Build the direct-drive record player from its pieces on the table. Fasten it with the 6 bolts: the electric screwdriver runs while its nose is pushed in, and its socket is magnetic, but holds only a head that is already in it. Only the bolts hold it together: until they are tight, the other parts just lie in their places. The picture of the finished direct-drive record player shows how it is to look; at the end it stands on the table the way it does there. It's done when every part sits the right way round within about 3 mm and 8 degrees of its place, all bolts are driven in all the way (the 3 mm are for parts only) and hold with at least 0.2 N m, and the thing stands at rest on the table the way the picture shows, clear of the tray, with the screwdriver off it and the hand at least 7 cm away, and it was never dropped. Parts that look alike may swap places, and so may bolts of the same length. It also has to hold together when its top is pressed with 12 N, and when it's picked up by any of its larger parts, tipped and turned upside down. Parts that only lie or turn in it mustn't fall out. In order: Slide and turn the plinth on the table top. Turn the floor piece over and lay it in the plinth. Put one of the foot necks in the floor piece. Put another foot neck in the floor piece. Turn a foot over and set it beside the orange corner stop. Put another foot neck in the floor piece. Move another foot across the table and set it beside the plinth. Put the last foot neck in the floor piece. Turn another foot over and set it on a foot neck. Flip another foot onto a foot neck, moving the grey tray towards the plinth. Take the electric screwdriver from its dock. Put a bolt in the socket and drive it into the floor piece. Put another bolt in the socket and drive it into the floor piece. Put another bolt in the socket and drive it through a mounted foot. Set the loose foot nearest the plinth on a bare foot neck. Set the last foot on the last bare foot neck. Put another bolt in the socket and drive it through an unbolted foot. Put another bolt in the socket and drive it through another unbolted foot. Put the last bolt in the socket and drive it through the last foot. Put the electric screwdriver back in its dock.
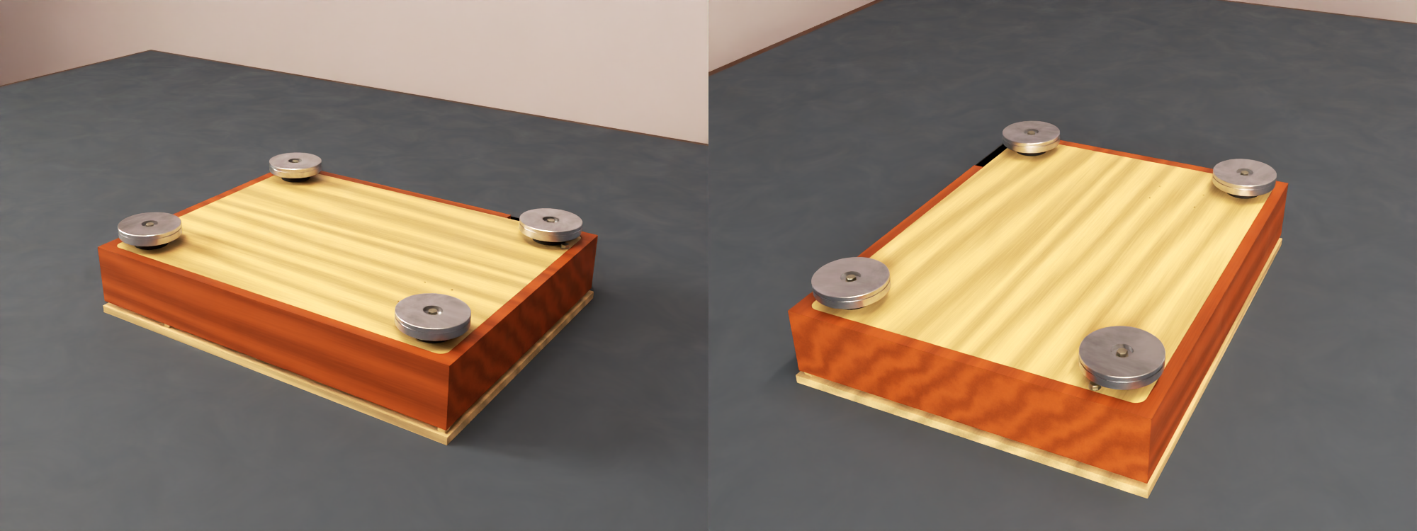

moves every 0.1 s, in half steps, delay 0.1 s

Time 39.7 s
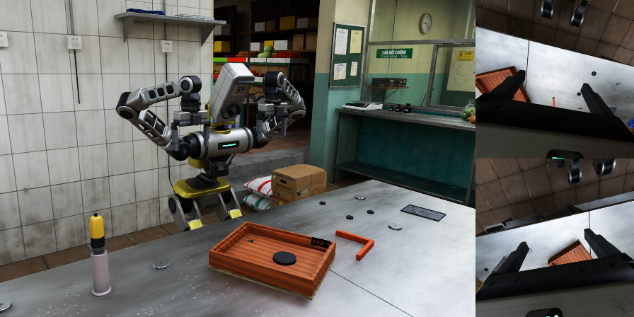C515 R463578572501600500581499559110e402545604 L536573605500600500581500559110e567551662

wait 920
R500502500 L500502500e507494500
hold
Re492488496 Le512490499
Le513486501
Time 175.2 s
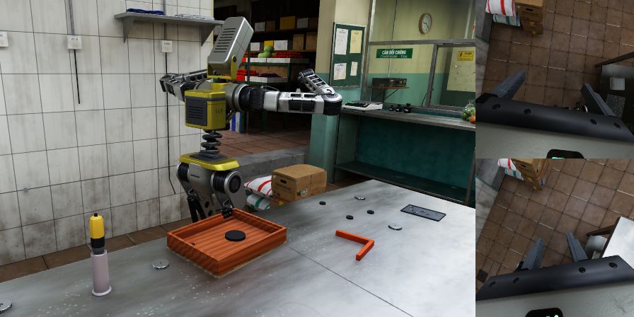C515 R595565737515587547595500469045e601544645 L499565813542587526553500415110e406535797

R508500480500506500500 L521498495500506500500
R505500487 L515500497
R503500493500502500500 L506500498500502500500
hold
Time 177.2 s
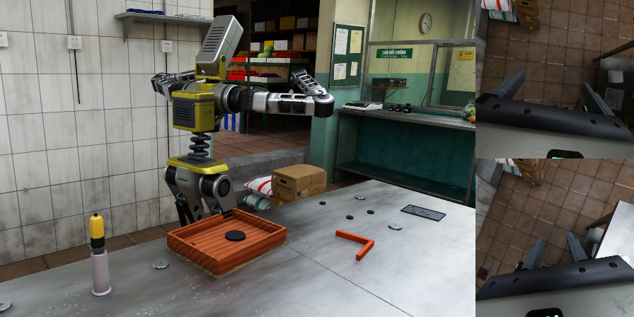C515 R580565715517587547594500466045e584544623 L485565794543587525550500414110e392534779

B435500502
B434500502
R499500503 B434500503
B436500503
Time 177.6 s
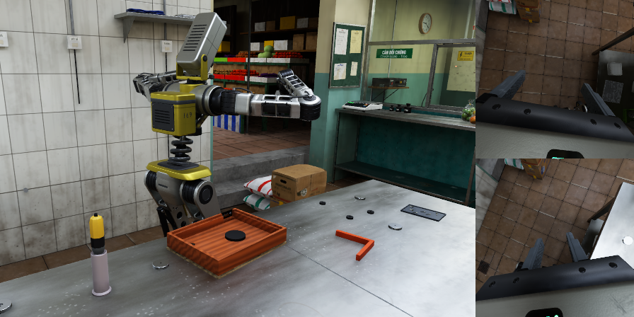C515 R561565694516587547594500467045e566544602 L466565771543587525551500414110e372534756

B440499502
R502500499 B445499502
B452500502
B460500502
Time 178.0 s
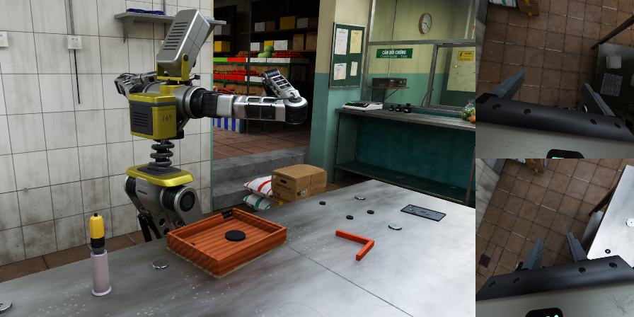C515 R545565675516587547595500468045e551544584 L449565752543587526551500414110e356534736

B469500501
B480500501
R502502499 L503502501 B491500500
R503502501 L506502501 B498500497
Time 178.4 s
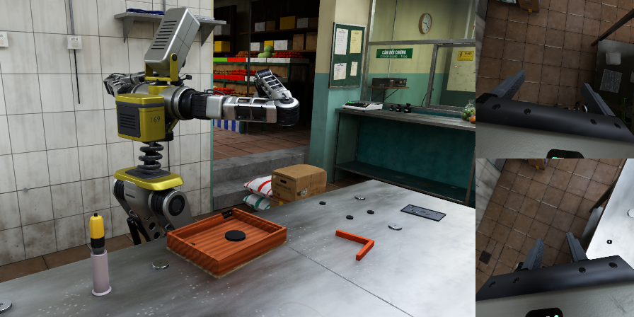C515 R538565668516586548595500468045e545544576 L443565745543587526552500414110e350534729

R506502494500502500500 L513502501500502500500 B500500489
R508500480500504500500 L522500497500504500500 B500500479
R512500468500508500500 L530498492500508500500 B500500469
R513500465500508500500 L537498490500508500500 B500500460
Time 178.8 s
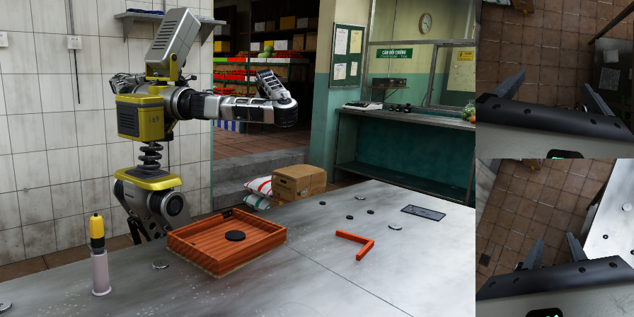C515 R543565657521587546591500459045e541543565 L455565742545587522544500410110e360533734

R511502466500508500500 L537500490500508500500 B499500451
R508500466500508500500 L533500488500508500500 B499500443
R505500465500508500500 L530500487500508500500 B500500437
R504500471500506500500 L527500487500506500500 B500500431
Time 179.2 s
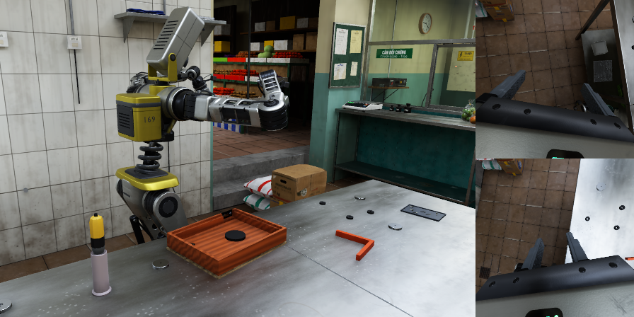C515 R548565628530586540580500440045e526543539 L482565732548587511522500402110e387532744

R503500476500506500500 L524500489500506500500 B500500427
R500500478 L517500489 B500500424
R498500482498504501500 L512500489500504500500 B500500421
R497500488 L509500492 B500500420
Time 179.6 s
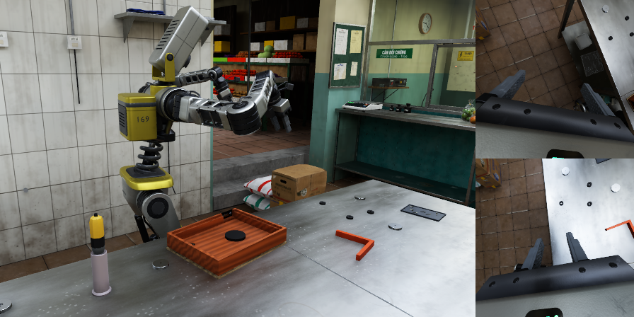C515 R546565595540587530561500421045e500542514 L509565712549587498495500400110e421532748

R497500492500502500500 L506500494 B500500421
R499500498 L500500500 B500500423
R502500503 L498500504 B500500426
R504500509500498500500 L496500508 B500500430
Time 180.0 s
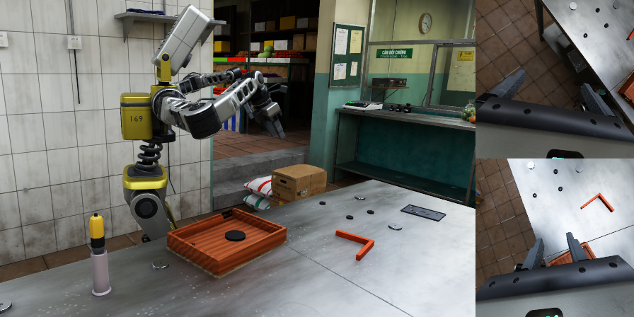C515 R536565565546586520540500408045e473542498 L529565688547587486472500404110e452532744

R506500513500496500500 L492500513499498498500 B500500436
R508500516500496500500 L490500517499496498500 B500500443
R512500521500494500500 L487500521500494500500 B500500450
R514500524500494500500 L488500525500494500500 B500500458
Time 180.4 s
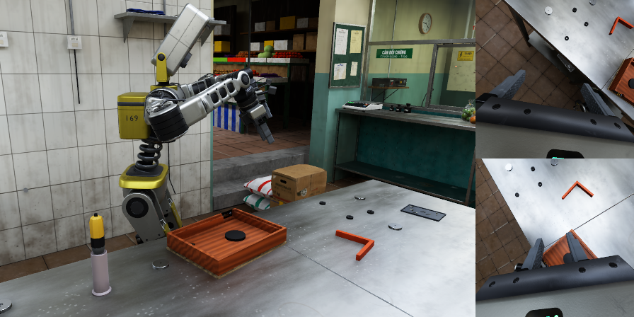C515 R527565549549586513526500403045e454543492 L538565671545587479458500409110e470533739

R515500526500494500500 L487498528500492500500 B500500467
R519500528500492500500 L487500531500492500500 B500500477
R521500532500492500500 L486500533500492500500 B500500487
R521500532500492500500 L486500536500492500500
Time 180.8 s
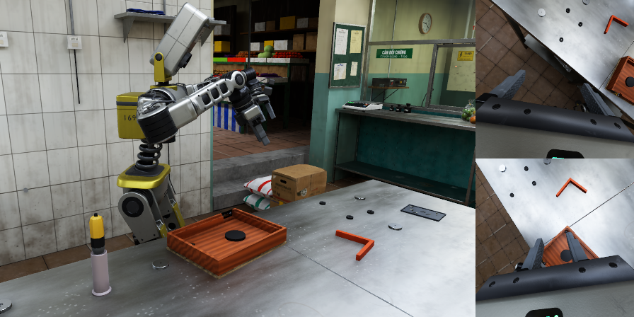C515 R526566547549587512524500403045e452544492 L539565669545587478456500410110e474534739

R520500530500492500500 L486500533500492500500
R515500522500494500500 L490500524500494500500
R508500512 L493500512
L498500504
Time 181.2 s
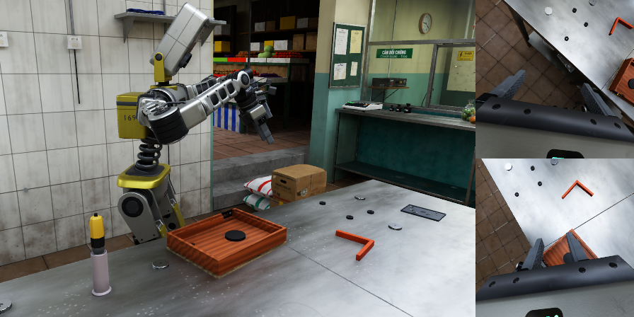C515 R529566552548587514528500404045e458544494 L537565674546587480460500408110e469535741

L498500501
R500498500500498500500
hold
R500500500
